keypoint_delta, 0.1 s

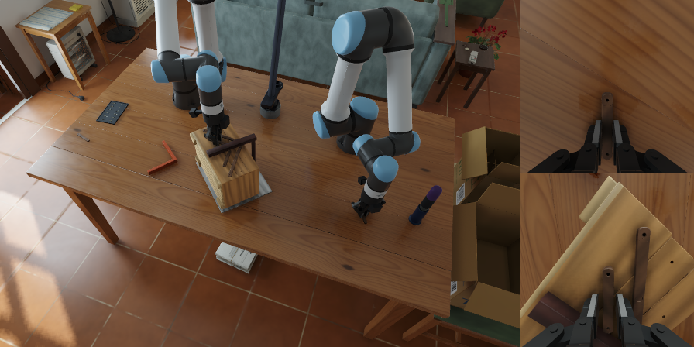R -159 955 887, 0 100 0, 39 0 92, 19. L 405 1143 678, -1 100 0, 98 1 20, 11. Camera 1169, 0 80 60, 100 0 0

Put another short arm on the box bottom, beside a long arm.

R500500500 L500500500490501498511501502
